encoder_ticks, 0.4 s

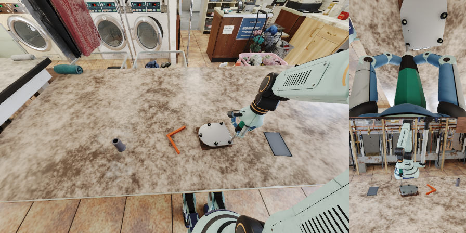R joints 20 -1 120 7 51 9, 335 -112 164, 0 3 -100, 84 -54 -2, 28, tips 0 -22 132, 20 10 133, -19 12 131. Torso joints 155. Base. Camera 57 207 639, 62 -3 -78, -4 -100 0
2276,2034,3412,2131,2631,2145,28,0,-22,132,20,10,133,-19,12,131,155,0,0,2048

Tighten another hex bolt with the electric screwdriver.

2275,2038,3416,2132,2624,2145,14,0,-5,120,-7,-5,110,4,-2,112,155,0,0,2048
